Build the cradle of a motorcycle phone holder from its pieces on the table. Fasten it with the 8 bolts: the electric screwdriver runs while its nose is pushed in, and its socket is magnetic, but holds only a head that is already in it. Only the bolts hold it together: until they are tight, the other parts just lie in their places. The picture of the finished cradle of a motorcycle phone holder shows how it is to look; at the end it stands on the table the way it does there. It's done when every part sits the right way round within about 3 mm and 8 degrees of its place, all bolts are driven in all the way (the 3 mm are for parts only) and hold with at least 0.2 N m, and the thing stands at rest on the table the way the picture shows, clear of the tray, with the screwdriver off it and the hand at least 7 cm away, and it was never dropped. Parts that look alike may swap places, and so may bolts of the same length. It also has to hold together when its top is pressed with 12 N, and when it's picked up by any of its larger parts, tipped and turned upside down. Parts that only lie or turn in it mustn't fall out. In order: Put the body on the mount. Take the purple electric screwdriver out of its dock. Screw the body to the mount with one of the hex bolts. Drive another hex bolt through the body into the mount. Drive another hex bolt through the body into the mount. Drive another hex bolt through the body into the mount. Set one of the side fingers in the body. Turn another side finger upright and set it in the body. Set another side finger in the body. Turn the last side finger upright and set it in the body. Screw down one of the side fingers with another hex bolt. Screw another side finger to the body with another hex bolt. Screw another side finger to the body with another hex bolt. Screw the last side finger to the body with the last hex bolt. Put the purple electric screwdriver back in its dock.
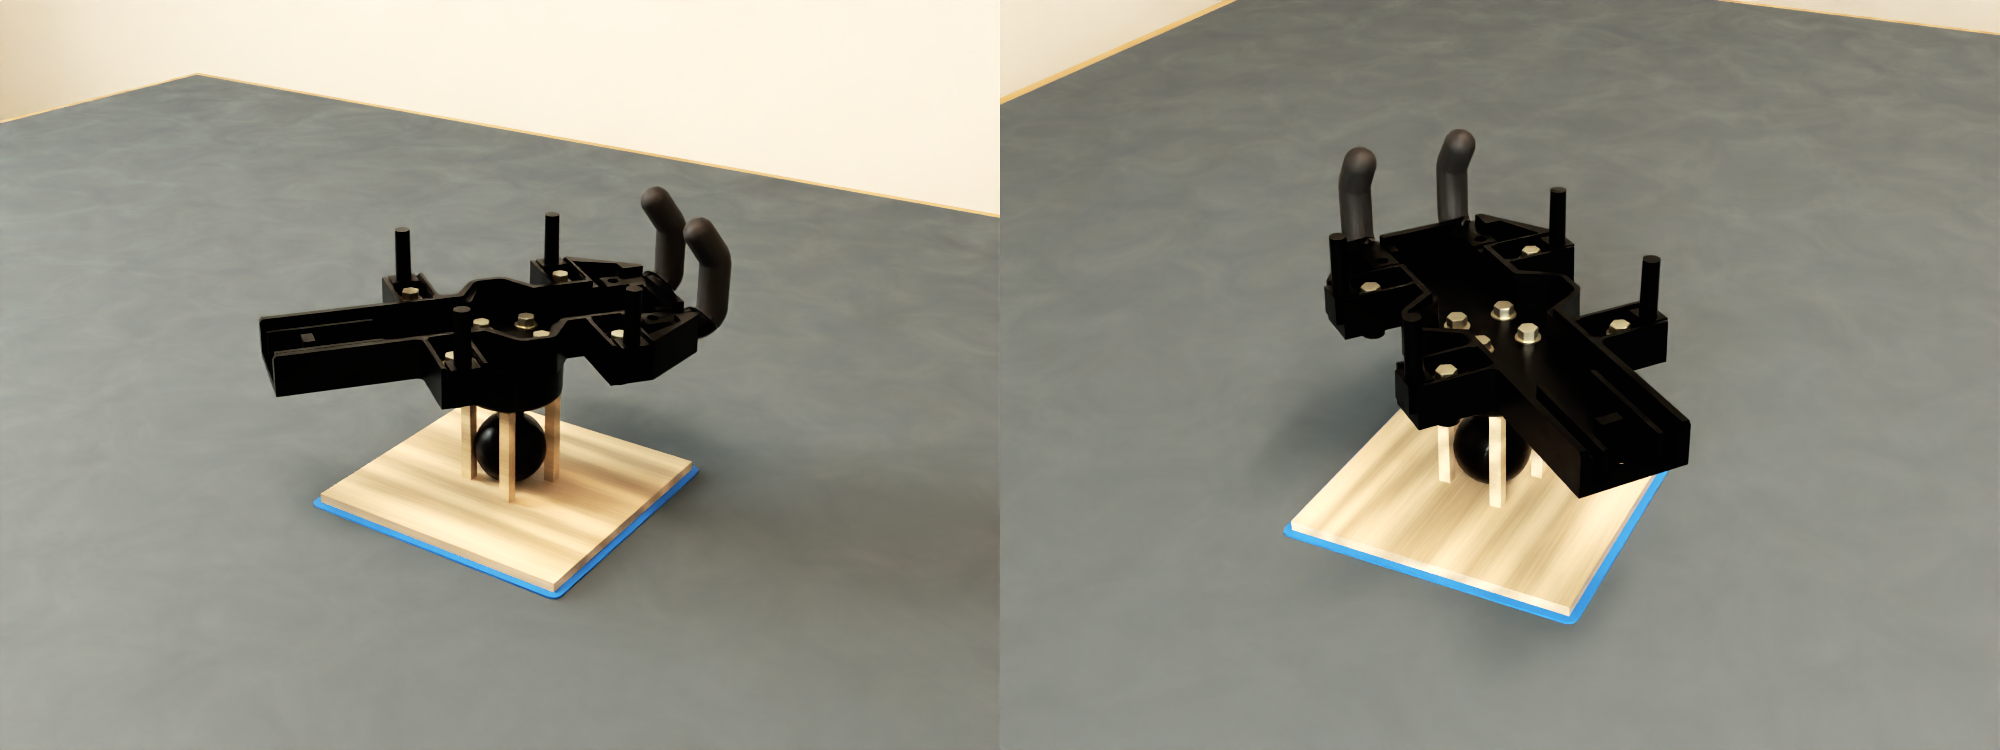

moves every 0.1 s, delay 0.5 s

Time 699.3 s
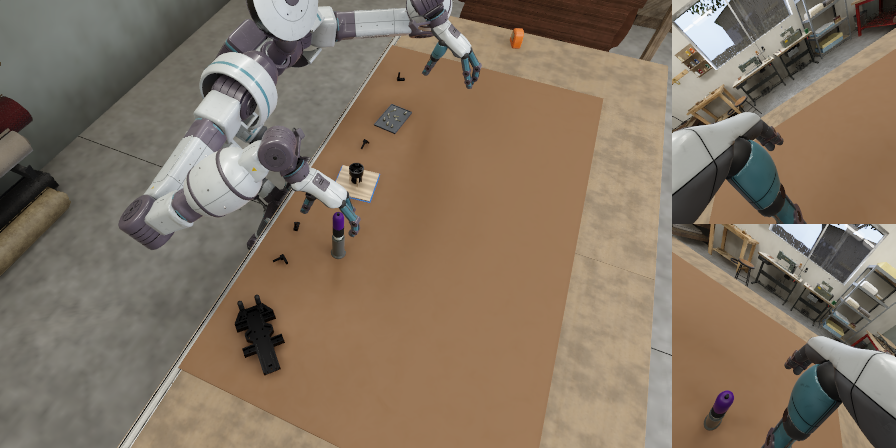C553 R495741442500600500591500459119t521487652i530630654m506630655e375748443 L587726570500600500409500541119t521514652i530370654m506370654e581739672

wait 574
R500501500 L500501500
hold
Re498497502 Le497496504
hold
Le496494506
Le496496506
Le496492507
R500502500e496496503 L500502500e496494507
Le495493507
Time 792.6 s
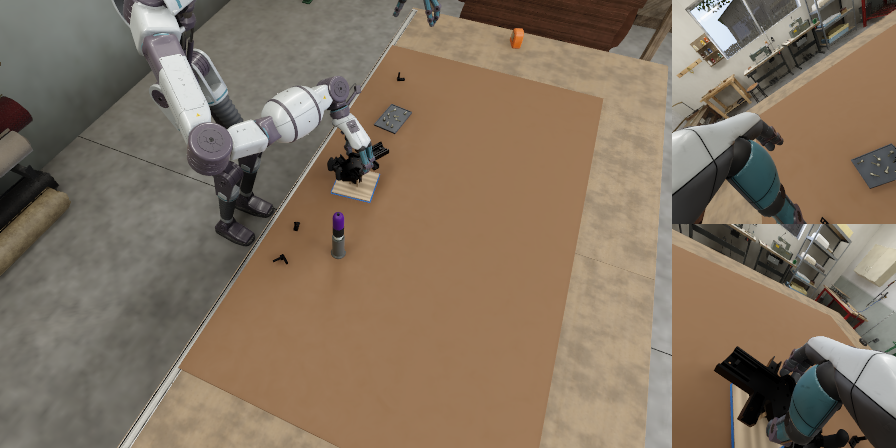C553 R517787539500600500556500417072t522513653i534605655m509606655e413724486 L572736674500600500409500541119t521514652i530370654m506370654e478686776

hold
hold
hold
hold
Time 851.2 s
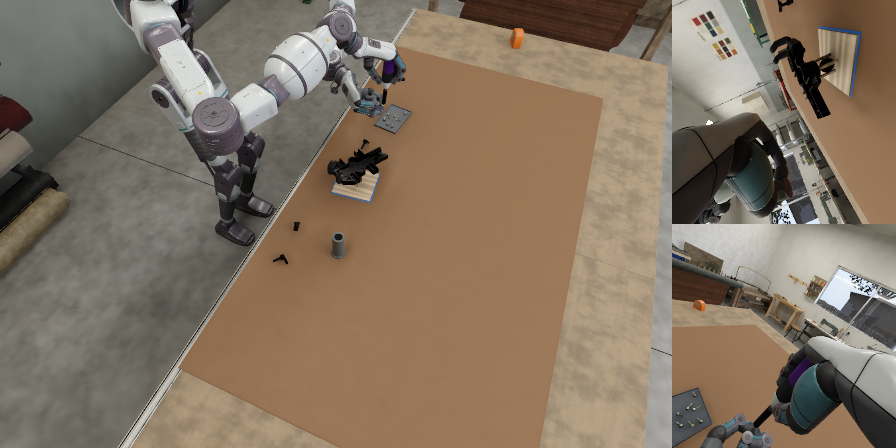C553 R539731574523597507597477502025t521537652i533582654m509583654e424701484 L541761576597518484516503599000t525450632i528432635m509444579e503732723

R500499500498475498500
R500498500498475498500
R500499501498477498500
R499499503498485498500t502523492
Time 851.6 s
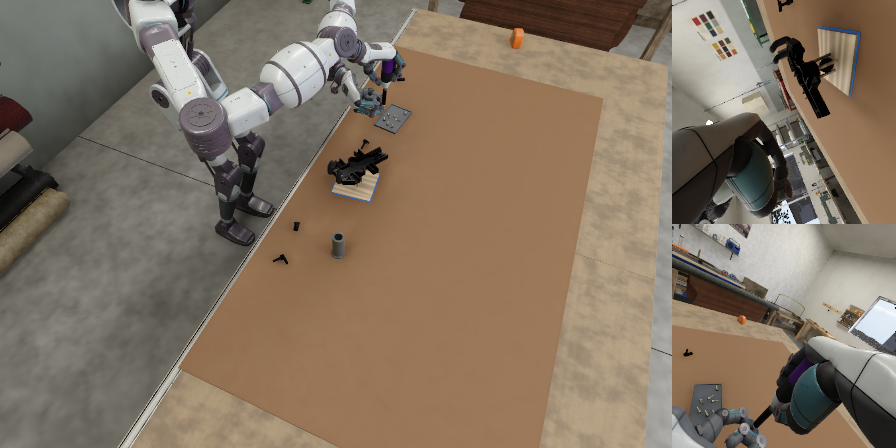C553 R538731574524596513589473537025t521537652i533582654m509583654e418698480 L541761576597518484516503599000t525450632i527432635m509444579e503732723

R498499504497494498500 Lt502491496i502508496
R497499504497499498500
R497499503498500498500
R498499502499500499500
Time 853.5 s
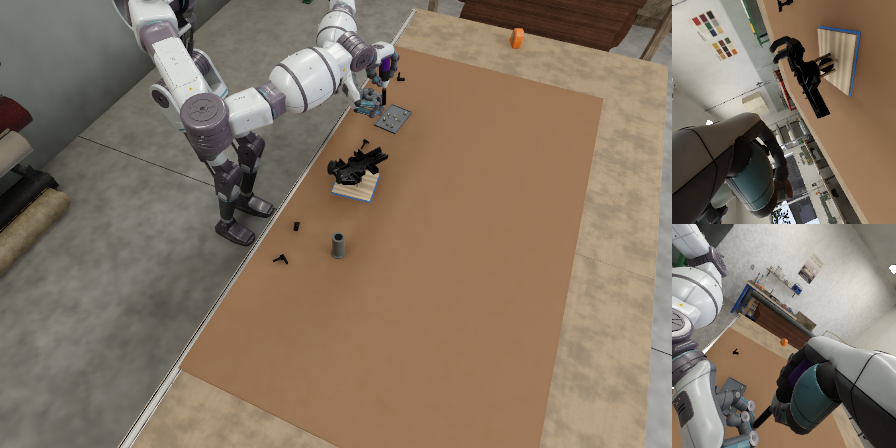C553 R537731576523596516559473576025t521537652i533582654m509583654e420695480 L541761576597518484516503599000t525451633i528432635m509444579e503732723

L500500500t500503500i499498500m500500507
L500502500i499497500m500500508
L500504499m500500507
L500508499i499499500m500501506e500502498
L500510499
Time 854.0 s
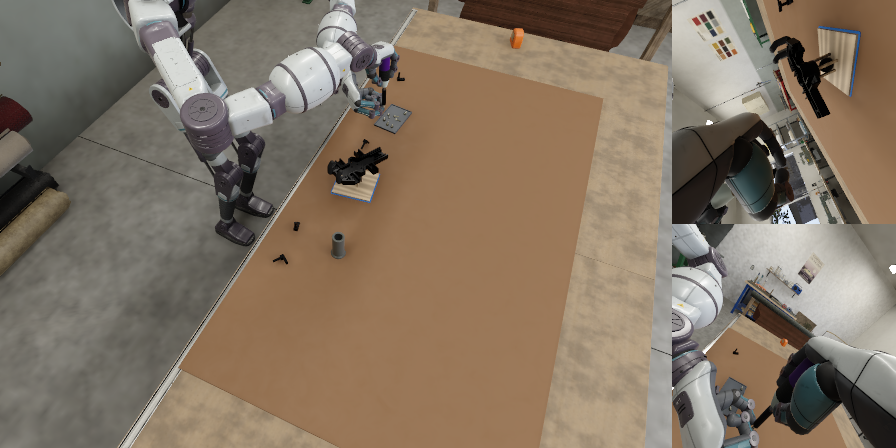C553 R537731576523596516559473576025t521537652i533582654m509583654e420695480 L541761576597518484516503599000t525455633i528428635m509444579e503732723

L500512500
L499510500
L499506500
L500502500
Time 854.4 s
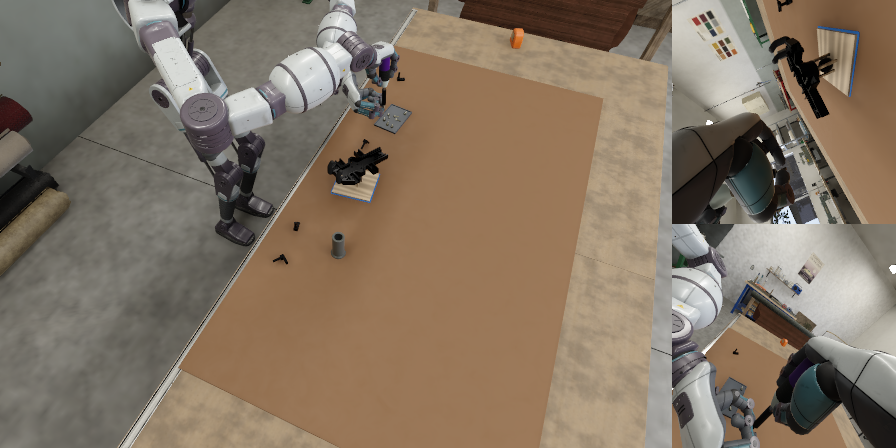C553 R537731576523596516559473576025t521537652i533582654m509583654e420695480 L541762576597518484516503599001t525457633i527426635m509445589e503732723

hold
hold
hold
hold
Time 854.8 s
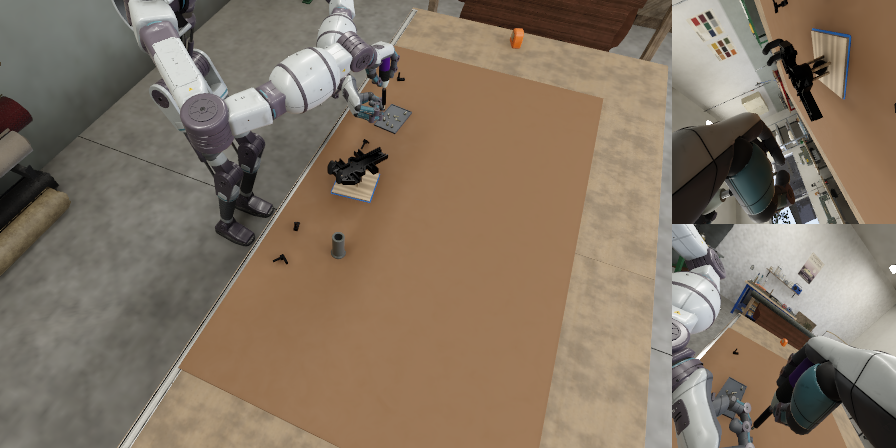C553 R537732576523596516559473576025t521537652i533582654m509583654e420695480 L541766576597518484516503599002t525458633i527425635m509446592e502734722

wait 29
Ri498489497
hold
hold
hold
hold
hold
hold
hold
hold
hold
hold
hold
hold
hold
hold
hold
hold
hold
hold
hold
hold
L500501500
L500504500
L500509501500499500500
R499498499500501501500 L501515504500498501500
R498496497500503501500 L502520507499496504500e496506500
R495496491501506502500 L506521512498492509500
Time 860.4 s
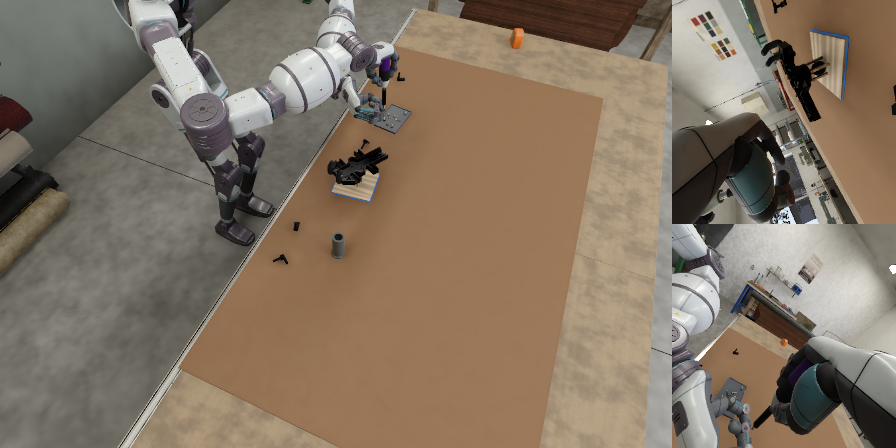C553 R537731576523596516559473576025t521537652i533582654m509583654e420695480 L541766576597518484516503599002t525458633i527425635m509446592e502734722

R491499484501508503500e485492491 L510519517498488513500
R487505474501510504500 L514515523498484517500
R483508467501512505500 L516511527498480520500t499501500
R481512462501513506500 L518510530497479522500
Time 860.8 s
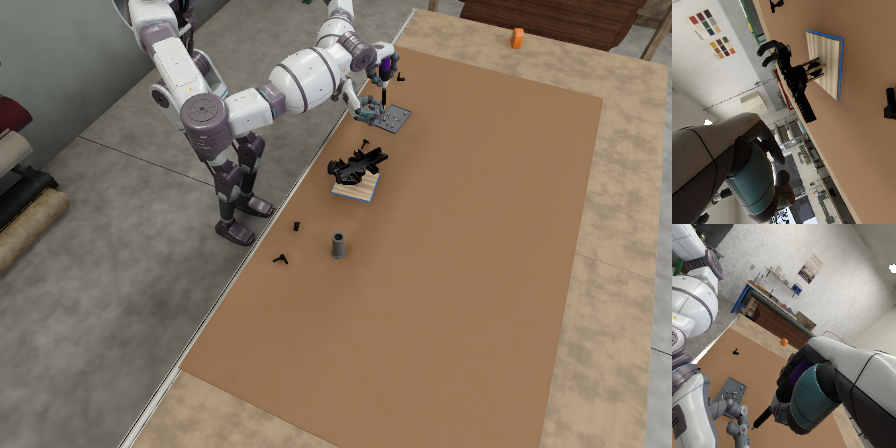C553 R537731576523596516559473576025t521537652i533582654m509583654e420695480 L542770577597519485514503599002t525458633i527425635m509446592e501736722

R480513460501512506500e466497486 L518510531497479523500e503495502
R480514459501512505500 L520511532497478522500
R480513459501512505500 L521511532496478522500
R480513460501512505500e466497490 L521512533493478521500e500494507
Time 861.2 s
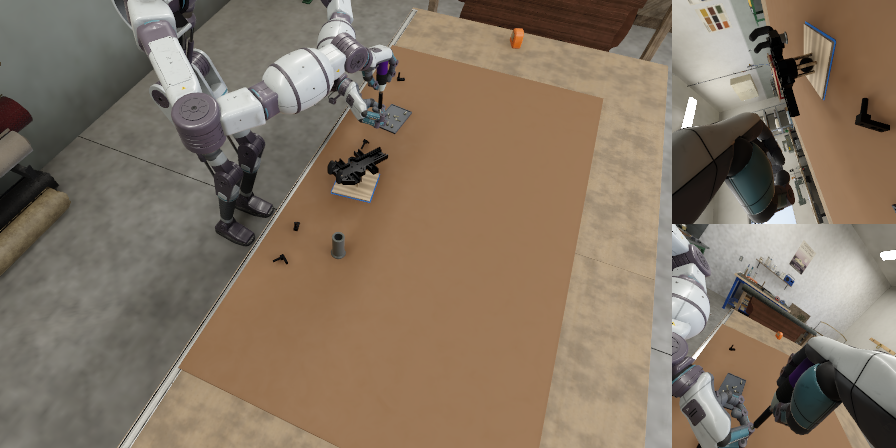C553 R534731572521597515567475570025t521537652i533582654m509583654e414693477 L545778583595532497501507600002t525458633i527425635m509446592e500738722

R481513463501511505500 L523511535491479519500
R484516471501509504500 L523513538488479517500
R488520479500507503500 L523516542485479516500
R493523488500504502500t501523492 L523516544483479515500e487495529
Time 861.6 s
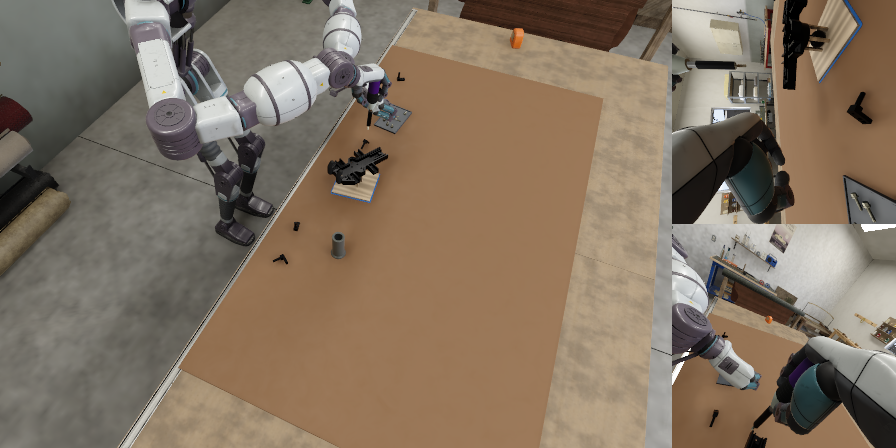C553 R527737556516598513580480557025t521537652i533582654m509583654e400692471 L551783596578559520470507595002t524458633i527425635m509446592e500736724

R496525496 L522515544482479514500
R499524500 L521517541482478513500
R500521500t502523492e502505501 L519519535483479513500
R502514499 L515519527485481512500
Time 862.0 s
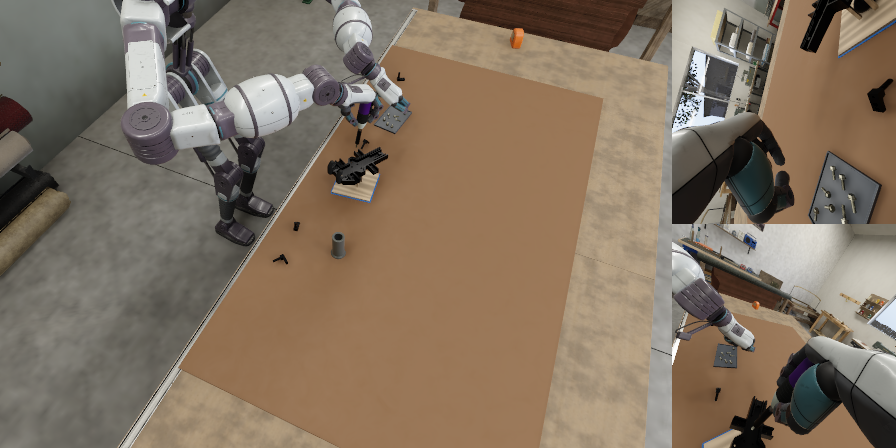C553 R518744538511599513590484541025t521537652i533582654m509583654e388692468 L560790612546583532438504579002t524458633i527425635m509446592e499735729

R501509499 L510517519487484510500
R500504500 L506513511490488507500
L503509504494492504500
L500505501497496502500
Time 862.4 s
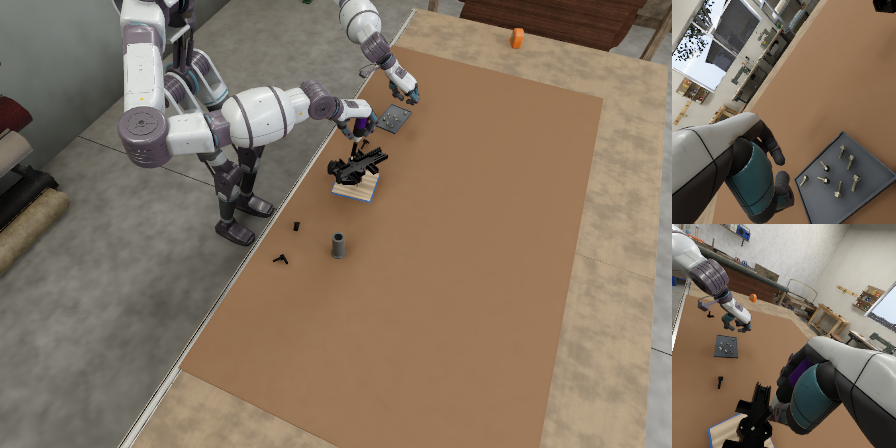C553 R516754535510599513592486538025t521537652i533582654m509583654e385696468 L568798630519596519416506555002t524458633i527425635m509446592e493733740

hold
hold
hold
L500500500
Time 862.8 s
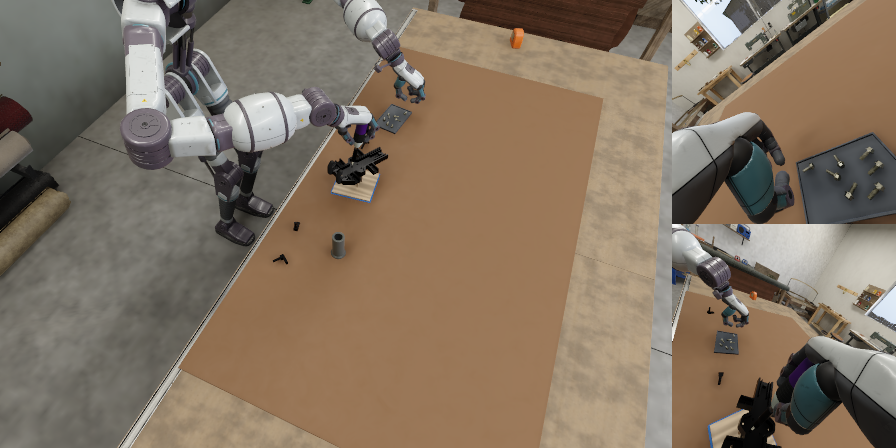C553 R516759535510599513592486538025t521537652i533582654m509583654e385697468 L572805638502600503406501533002t524458633i527425635m509446592e489735744

hold
hold
hold
hold
hold
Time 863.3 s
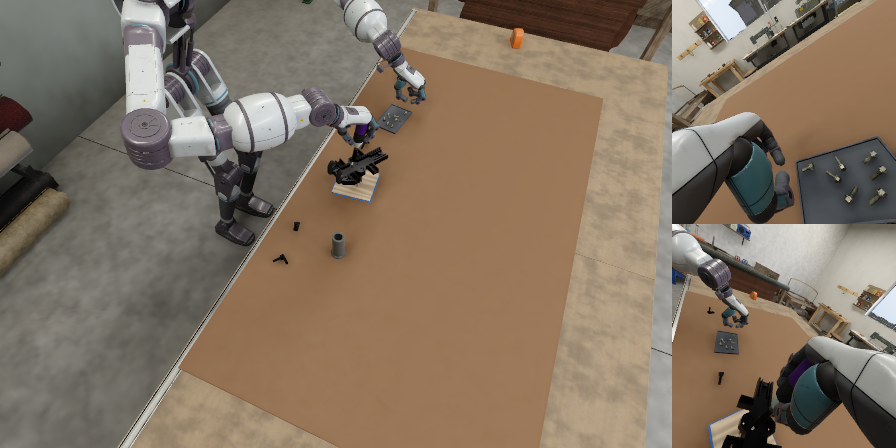C553 R516759535510599513591486538025t521537652i533582654m509583654e385697468 L572806638500600500404500530002t524458633i527425635m509446592e488735744

hold
hold
hold
hold
hold
hold
hold
hold
hold
hold
hold
hold
hold
hold
hold
hold
hold
hold
hold
hold
hold
hold
hold
hold
hold
hold
hold
hold
hold
hold
hold
hold
hold
hold
Rt503523492
hold
hold
Rt502523492
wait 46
R499501500
R498503500
R498505499
R499505499
R500504499
R500502500
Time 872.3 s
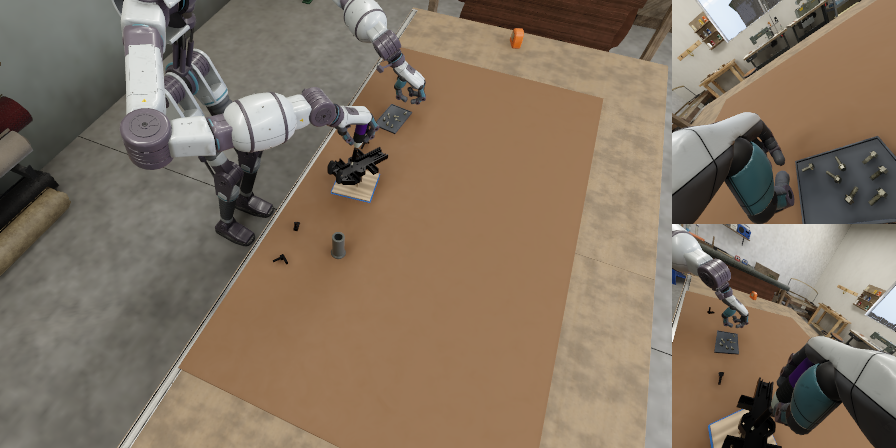C553 R516759535510599513591486538025t521537652i533582654m509583654e385697468 L572806638500600500405500530002t524458633i527425635m509446592e488735744

R500501500
hold
R500500500
R500501500
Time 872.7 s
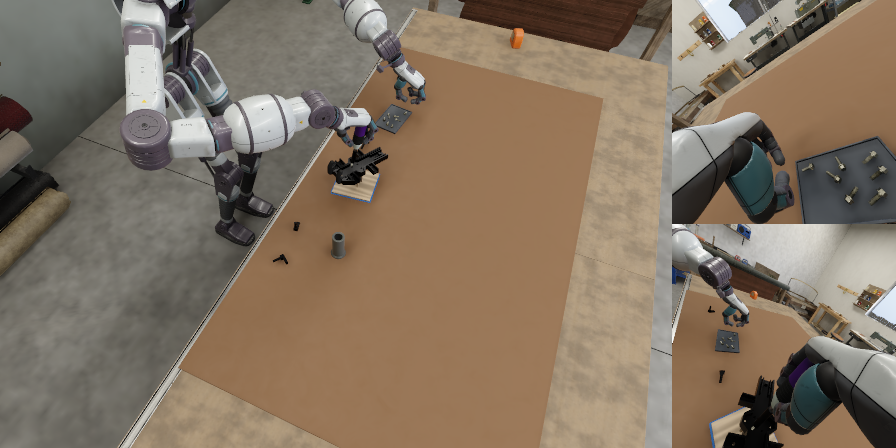C553 R516761535510599513591486538025t521537652i533582654m509583654e385698468 L572806638500600500405500530002t524458633i527425635m509446592e488735744

R499501501499500499500
R500499500500500500500
R500498500t501522492
hold
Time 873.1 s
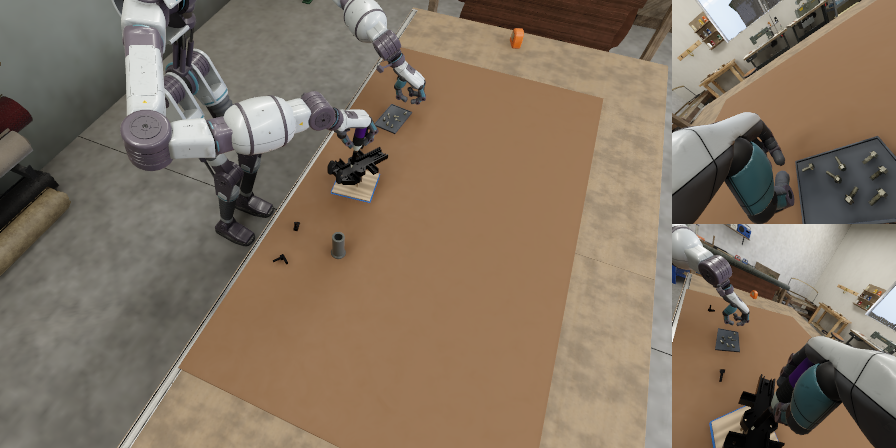C553 R516762535510599513591486538025t521537652i533582654m509583654e385698468 L572806638500600500405500530002t524458633i527425635m509446592e488735744

hold
hold
hold
hold
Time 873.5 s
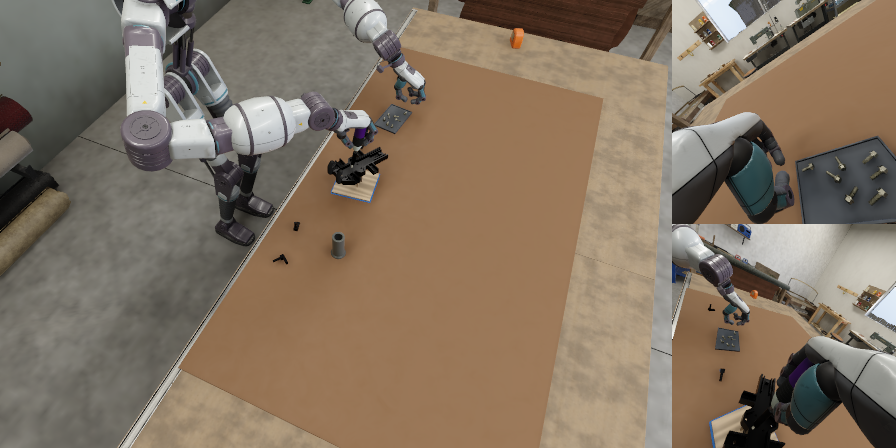C553 R515763535510599512591486538025t521537652i533582654m509583654e385699468 L572806638500600500405500530002t524458633i527425635m509446592e488736744

hold
R499499500499500499500
R497500501498500497500
R495500502498500495500
R494500502498500494500
R493500502498500495500
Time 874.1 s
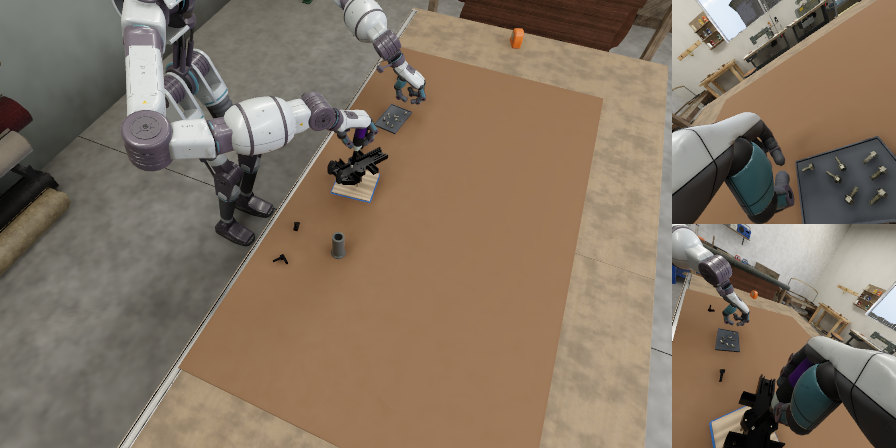C553 R516762535510599513591486538025t521537652i533582654m509583654e385698468 L572806638500600500405500530002t524458633i527425635m509446592e488735744

R493500502499500495500
R494500502499500495500
R494501502498500495500
R496502502
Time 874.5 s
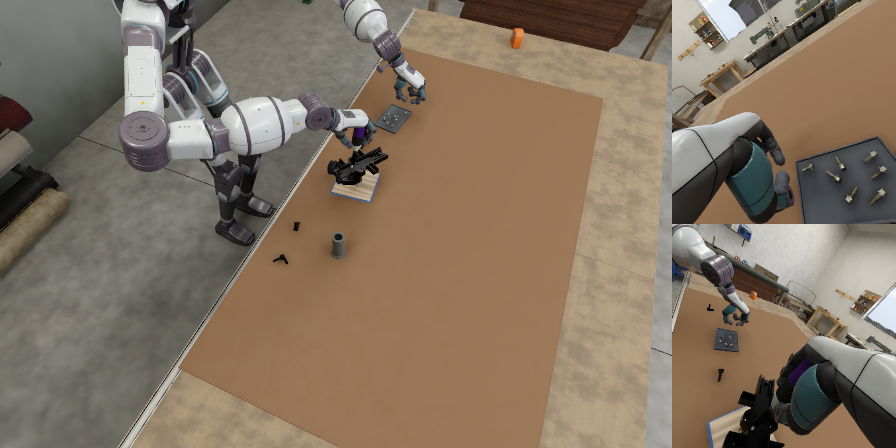C553 R515763535515598511591482538025t521537652i533582654m509583654e383699468 L572806638500600500405500530002t524458633i527425635m509446592e488735744

R498502501500500498500
R500502500
R499502500
Rt502523493
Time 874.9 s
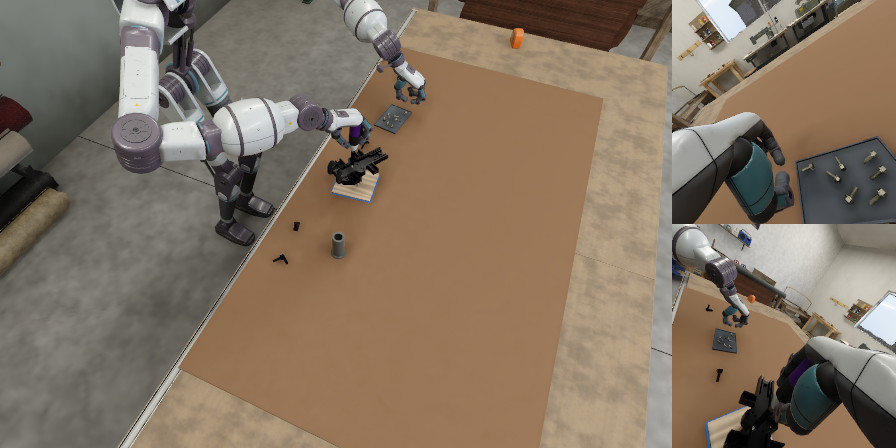C553 R512763536521597509589477538025t521537652i533582654m509583654e378700467 L572806638500600500405500530002t524458633i527425635m509446592e488735744

hold
hold
hold
hold
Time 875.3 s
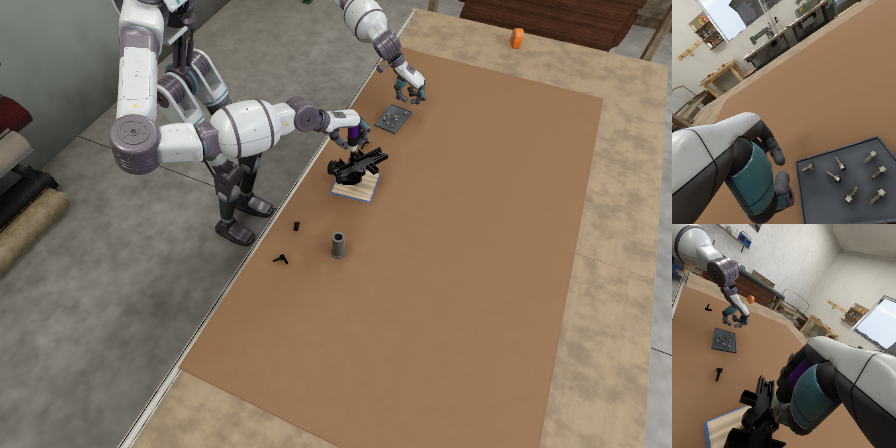C553 R512764536524597508589475538025t521537652i533582654m509583654e376701467 L572806638500600500405500530002t524458633i527425635m509446592e488735744

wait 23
R500501500
R500505500
R500508500
R500508500
hold
R500505500
hold
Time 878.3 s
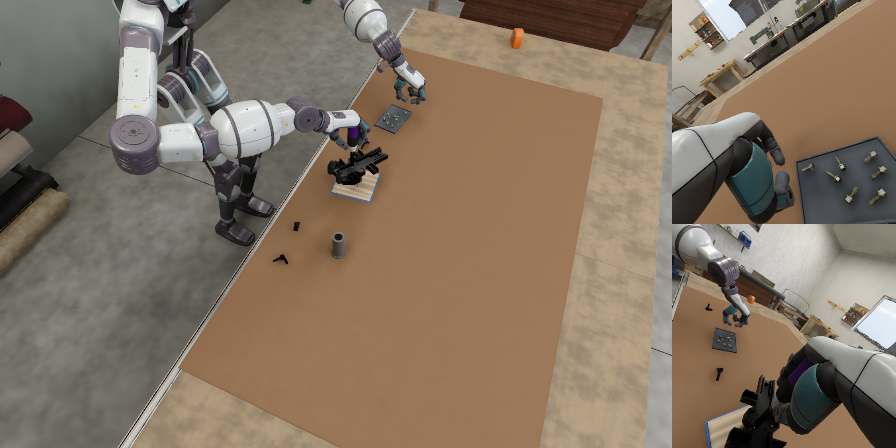C553 R511765536524597508589475539025t521537652i533582654m509583654e376701467 L572806638500600500405500530002t524458633i527425635m509446592e488735744

R501505499
R501505500
R501505501
hold
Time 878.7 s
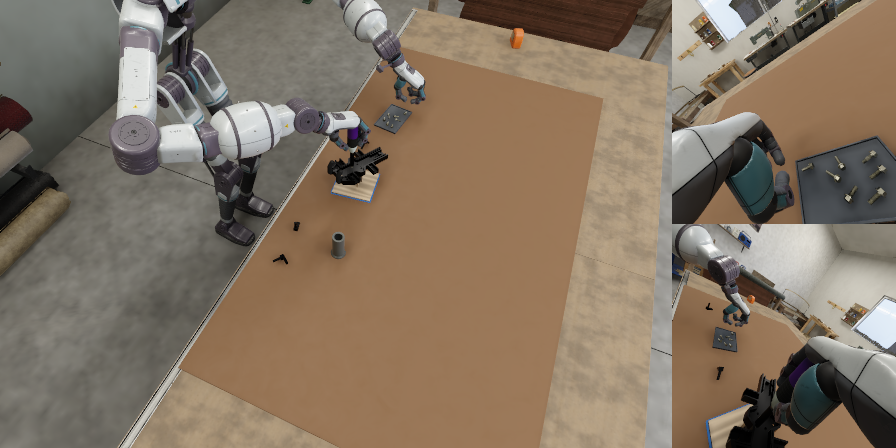C553 R511766537524597508589475539025t521537652i533582654m509583653e377702468 L572806638500600500405500530002t524458633i527425635m509446592e488735744

R500505500
hold
hold
hold
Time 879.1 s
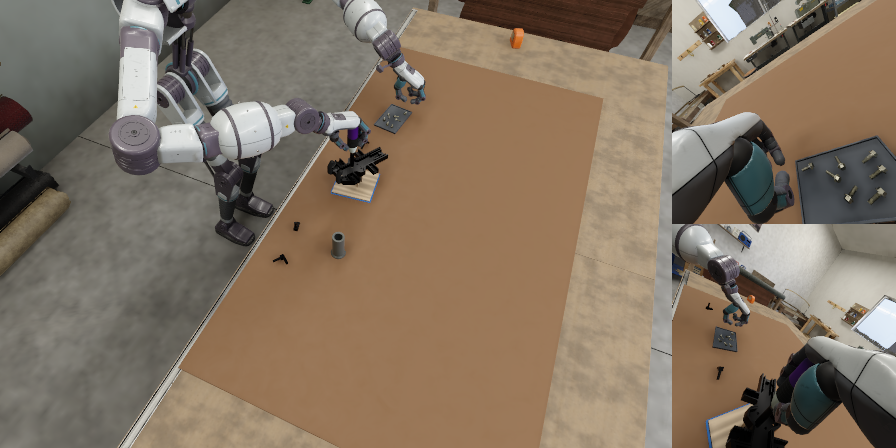C553 R511766536524597508589475539025t521537652i533582654m509583653e377702468 L572806638500600500405500530002t524458633i527425635m509446592e488735744

hold
hold
Rt503522492e492532508
hold
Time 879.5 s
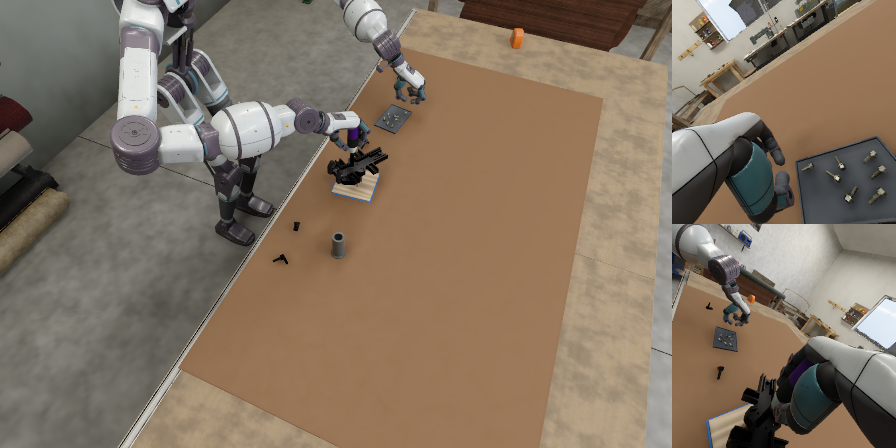C553 R511766537524597508589475539025t521537652i533582654m509583653e377702468 L572806638500600500405500530002t524458633i527425635m509446592e488735744

L500501499
L499501497498500501500t500497499i500502499m500500499
L498503495495501502500t501496499i501503499m500501496
L496506492492502503500
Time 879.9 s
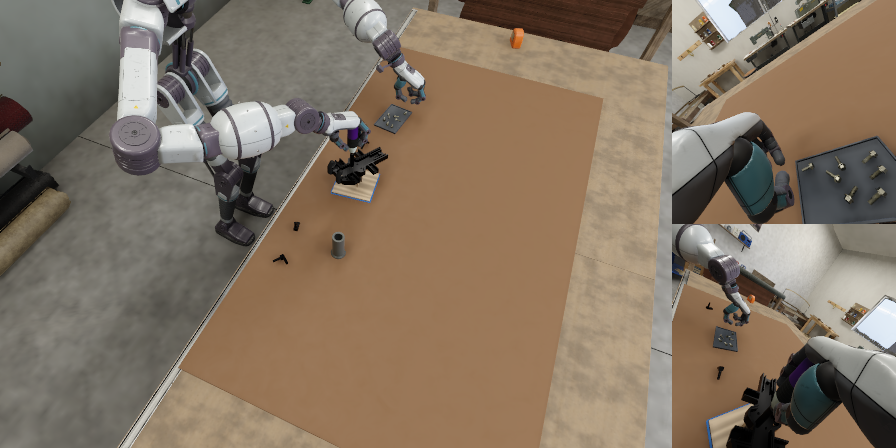C553 R511766537524597508589475539025t521537652i533582654m509583653e377702468 L572806638500600500405500530002t524458633i527425635m509446592e488735744

R500505500 L495509490491502504500m500500496
L494511489491502504500t500501501i500499501m500499504
R500505499 L495512491493501503500i499499501
L497512494495501502500
